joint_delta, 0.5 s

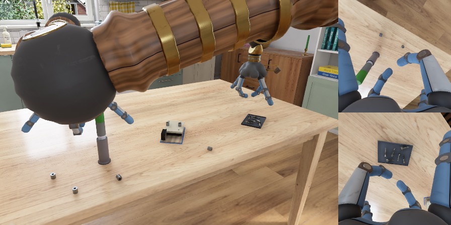R joints 64 96 -121 113 83 -59 -18, 570 -389 130, 0 0 -100, 38 92 0, 24, tips 0 -22 163, 144 0 159, 0 22 163, -144 0 160. L joints 67 71 -87 97 72 -95 -5, 668 450 200, -1 -1 -100, -83 56 0, 25, tips 0 22 163, 146 0 158, 0 -22 163, -146 0 158. Torso joints 385. Base. Camera 19 726 524, 66 -65 -38, -70 -71 0

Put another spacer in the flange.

R500500500500500500500499t500501500i502500498m500500500r497500497 L526429451425420570452501t500500500i500500501m500500500r499500500 B500500500
